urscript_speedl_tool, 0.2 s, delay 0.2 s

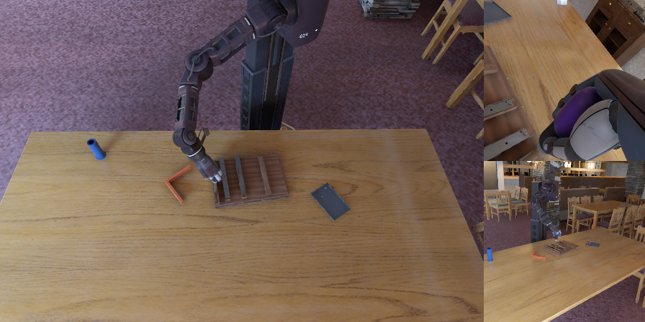R -82 995 554, 14 98 10, 66 -2 -76, 20, tips 13 21 104, 20 51 104, 6 56 103, -8 36 47, -18 35 43. Base. Camera 1180, 1 85 52, 100 -2 0

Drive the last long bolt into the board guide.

speedl(in_tool([0.000, -0.003, 0.027, -0.02, 0.00, 0.05]), a=5)
rq_move(239)
set_thumb([-0.002, -0.002, 0.005])
set_index([0.000, 0.000, 0.000])
set_middle([0.000, 0.000, 0.000])
set_ring([0.000, 0.000, 0.000])
set_little([0.000, 0.000, 0.000])
set_base([0.000, 0.000, 0.00])
